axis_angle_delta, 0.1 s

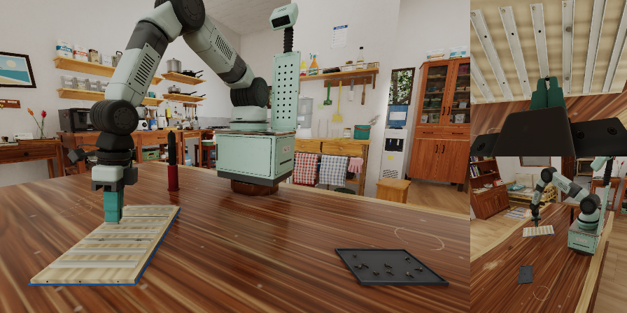R 517 -82 56, 6 -7 -100, 76 65 0, 5. Camera 739 405 270, -82 -55 -16, -56 83 1

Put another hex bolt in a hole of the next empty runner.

position: 0.9 -1.8 -1.3; rotation: 0.50 0.43 -0.75 6.2; gripper: 0.5
